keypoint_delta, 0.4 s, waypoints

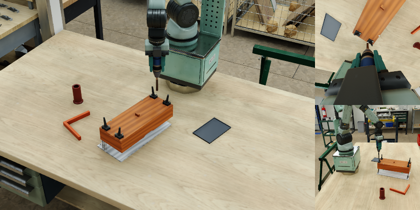R -1 969 1526, 0 100 0, -100 0 -3, 37. Camera 1239, 0 61 80, 100 0 0

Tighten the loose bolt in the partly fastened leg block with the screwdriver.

R499507499490501502510501503
